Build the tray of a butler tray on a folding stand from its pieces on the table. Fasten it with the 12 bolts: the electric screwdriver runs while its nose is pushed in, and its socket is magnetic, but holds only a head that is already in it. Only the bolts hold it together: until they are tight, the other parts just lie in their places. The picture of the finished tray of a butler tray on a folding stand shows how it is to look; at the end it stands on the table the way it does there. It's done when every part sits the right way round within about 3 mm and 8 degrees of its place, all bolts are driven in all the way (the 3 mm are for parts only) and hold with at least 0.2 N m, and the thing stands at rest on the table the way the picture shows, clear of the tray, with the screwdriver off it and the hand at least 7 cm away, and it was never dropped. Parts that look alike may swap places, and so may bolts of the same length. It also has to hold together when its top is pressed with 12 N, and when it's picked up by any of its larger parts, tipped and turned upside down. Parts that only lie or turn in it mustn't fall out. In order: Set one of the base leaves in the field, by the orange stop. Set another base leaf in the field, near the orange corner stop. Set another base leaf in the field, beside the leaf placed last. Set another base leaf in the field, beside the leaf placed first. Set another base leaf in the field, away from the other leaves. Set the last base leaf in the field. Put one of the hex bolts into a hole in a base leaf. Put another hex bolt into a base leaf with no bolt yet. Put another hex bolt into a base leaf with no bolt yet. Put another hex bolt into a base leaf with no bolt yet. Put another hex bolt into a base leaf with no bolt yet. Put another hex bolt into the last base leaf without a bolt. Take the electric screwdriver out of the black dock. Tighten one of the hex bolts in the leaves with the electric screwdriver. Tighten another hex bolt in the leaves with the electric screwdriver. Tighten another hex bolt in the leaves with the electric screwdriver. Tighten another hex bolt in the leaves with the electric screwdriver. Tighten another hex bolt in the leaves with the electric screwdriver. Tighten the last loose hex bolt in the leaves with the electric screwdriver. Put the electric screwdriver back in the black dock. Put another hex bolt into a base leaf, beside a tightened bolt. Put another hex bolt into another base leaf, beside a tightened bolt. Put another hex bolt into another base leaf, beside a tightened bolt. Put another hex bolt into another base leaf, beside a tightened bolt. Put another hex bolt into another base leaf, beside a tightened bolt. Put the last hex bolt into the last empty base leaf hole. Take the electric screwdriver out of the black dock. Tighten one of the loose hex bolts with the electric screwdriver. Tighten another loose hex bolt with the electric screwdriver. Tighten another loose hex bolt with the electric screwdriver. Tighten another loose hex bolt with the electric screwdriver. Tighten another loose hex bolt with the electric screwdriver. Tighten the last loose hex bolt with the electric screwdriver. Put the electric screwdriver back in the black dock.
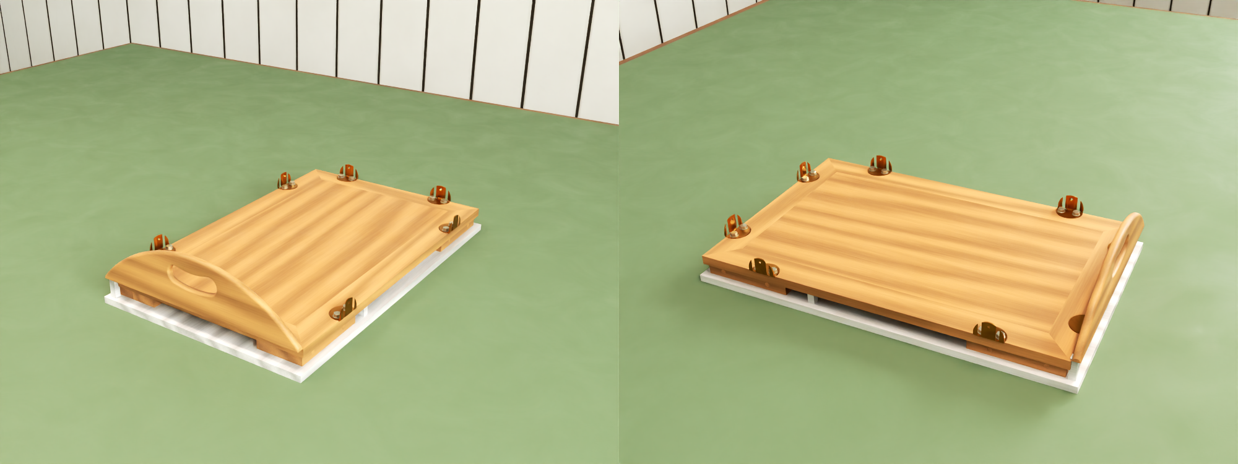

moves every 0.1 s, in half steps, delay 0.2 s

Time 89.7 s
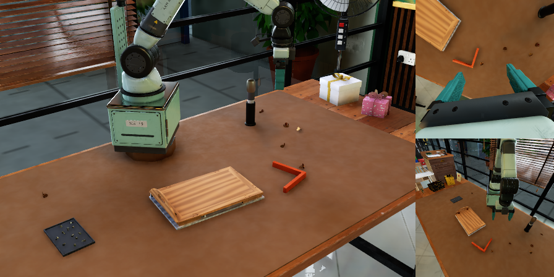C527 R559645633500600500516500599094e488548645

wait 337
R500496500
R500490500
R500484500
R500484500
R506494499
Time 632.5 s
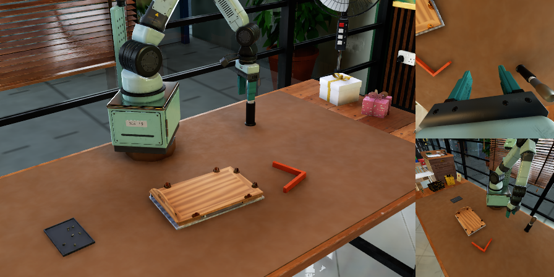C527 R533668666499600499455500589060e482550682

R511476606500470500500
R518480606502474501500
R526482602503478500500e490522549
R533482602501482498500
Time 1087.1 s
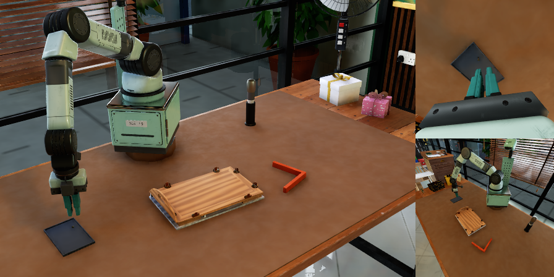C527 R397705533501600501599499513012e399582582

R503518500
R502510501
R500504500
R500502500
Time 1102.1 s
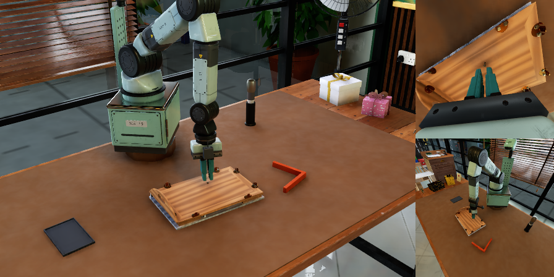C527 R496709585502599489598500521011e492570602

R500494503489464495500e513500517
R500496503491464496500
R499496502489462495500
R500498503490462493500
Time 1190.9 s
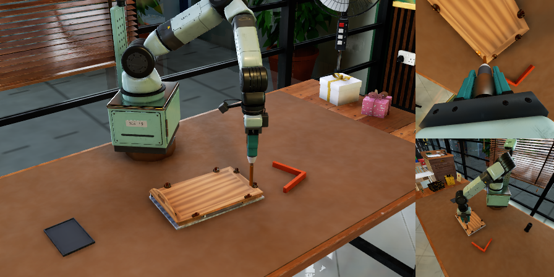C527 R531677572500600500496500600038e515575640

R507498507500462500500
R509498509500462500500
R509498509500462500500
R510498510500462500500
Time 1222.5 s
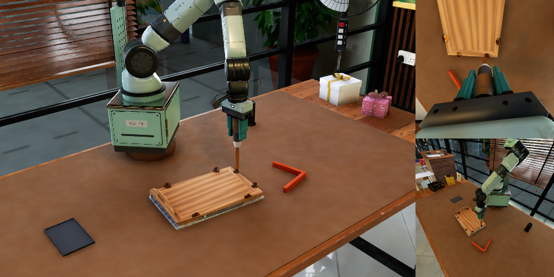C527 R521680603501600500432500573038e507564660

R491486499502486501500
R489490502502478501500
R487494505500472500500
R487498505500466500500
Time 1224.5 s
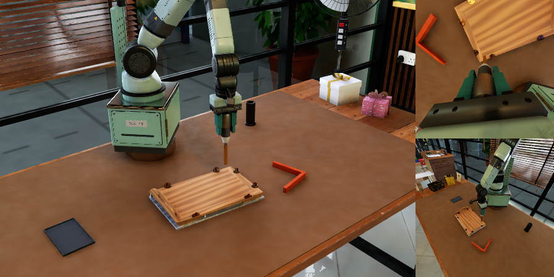C527 R511677606500600500407500462038e493551648

R488502506500466500500
R491506506500472500500
R494514505500480500500
R497518505500488500500
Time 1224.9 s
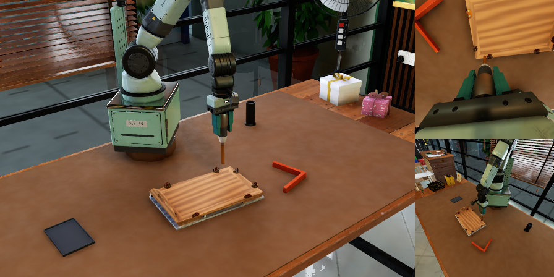C527 R509678608499600500420500441038e491550646

R499518504500494500500
R499514502
R499508502
hold
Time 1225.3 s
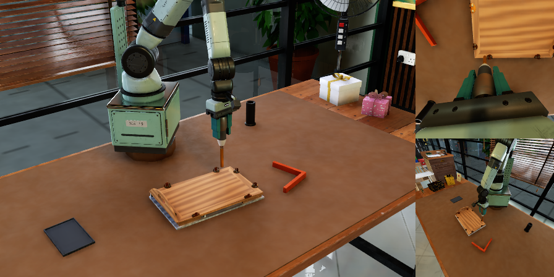C527 R509681608499600500423500436038e492551644

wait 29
R498498499
R495496497
R493496495
R492496494
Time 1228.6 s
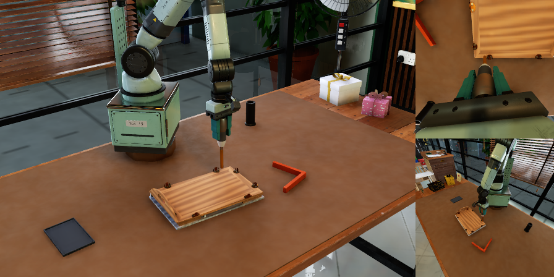C527 R508682608500600500423500436038e492551643

R492498494
R491498496
hold
R496500499
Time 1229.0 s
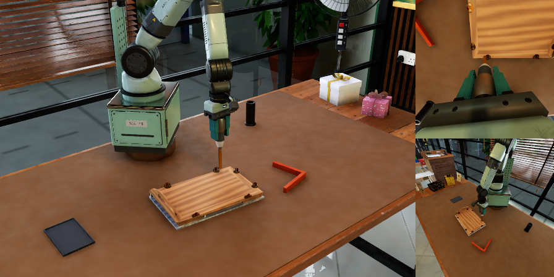C527 R507681607500600500423500436038e492551642

R497500500
R496500502
hold
hold
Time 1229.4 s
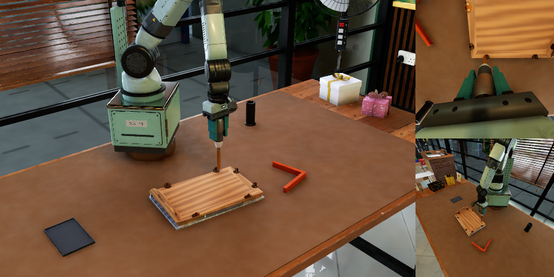C527 R506682607500600500423500436038e491551642

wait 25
R499500502
hold
R500500500
R501500498
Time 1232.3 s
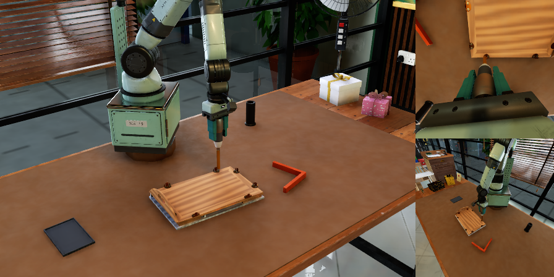C527 R505682607500600500423500436038e491551642

R500502500
hold
R500500500
R500500500
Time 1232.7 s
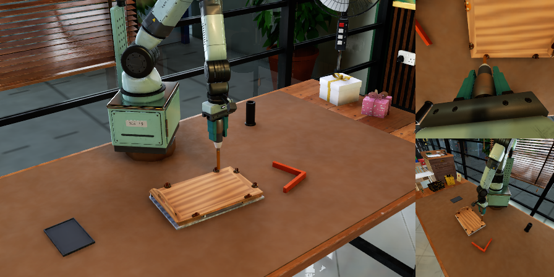C527 R505682607500600500423500436038e492551641

hold
R500500500
R500502500
R500502500500498500500
hold
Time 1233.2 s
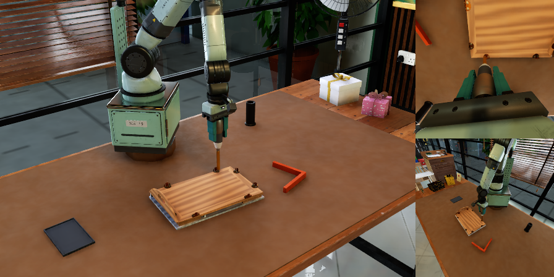C527 R505683607500600500423500436038e492551641

R500500500
hold
hold
hold
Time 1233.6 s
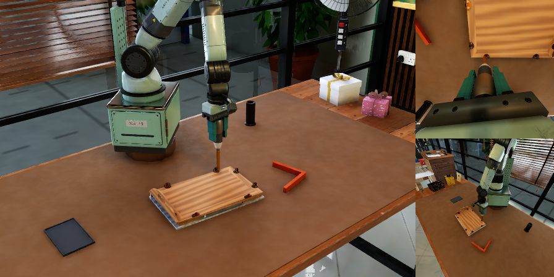C527 R505683607500600500424500435038e492551641

hold
Re512506514
hold
R501500498
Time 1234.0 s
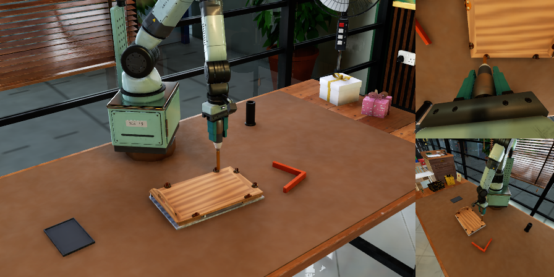C527 R505683607500600500424500435038e493551642

hold
R501502498
hold
R500502497
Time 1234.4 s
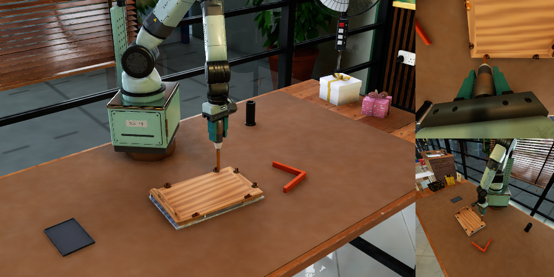C527 R505683607499600501424500435038e493552643

R501500496
hold
hold
hold
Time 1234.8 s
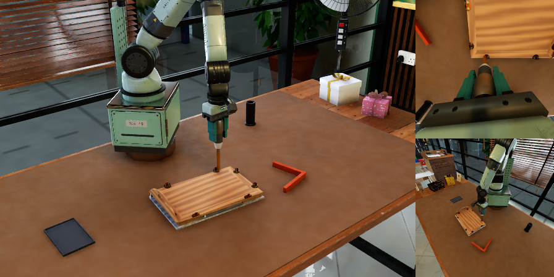C527 R506683607499600501424500435038e493552642

hold
Re505504503
hold
hold
hold
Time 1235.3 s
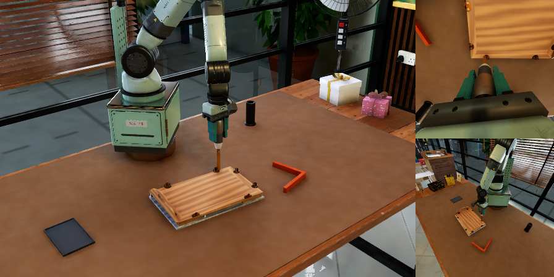C527 R506683607500600501424500435038e494552643

R500498500
R501494498
R506492499
R510494503
R510498507
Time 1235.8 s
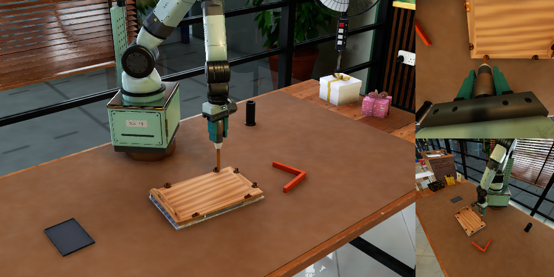C527 R506682607500600500424500435038e494552644

R508500506
R507500505
R505500503
R503500502
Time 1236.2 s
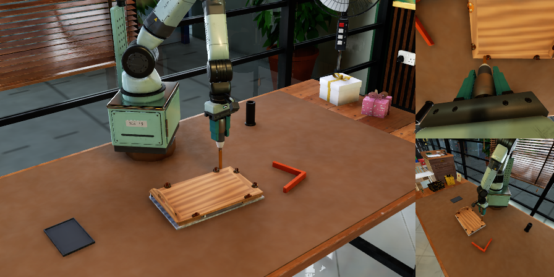C527 R507682608499600500424500435038e494552645

R503498502
hold
hold
hold
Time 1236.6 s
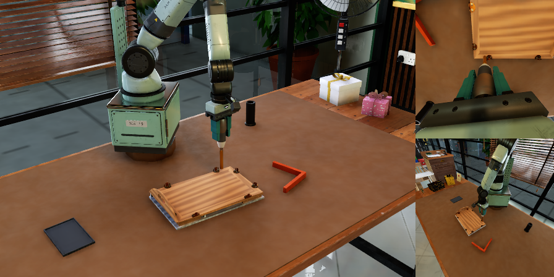C527 R508682608500600500424500435038e495552646

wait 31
R497496498
R494494498
R491496496
R491498496
R491498496
